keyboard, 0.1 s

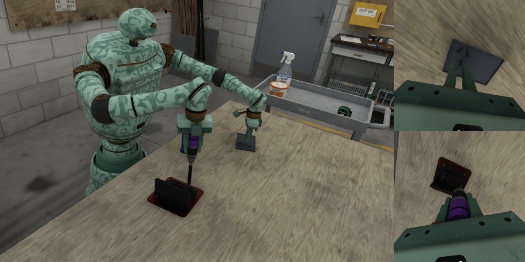R 33 563 845, 0 100 0, 99 0 16, 35. L 311 737 1227, -3 100 -2, 4 2 100, 14. Base. Camera 784, 4 50 86, 100 -9 0

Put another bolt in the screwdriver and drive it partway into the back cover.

R> x10 L> d1 f1 w1
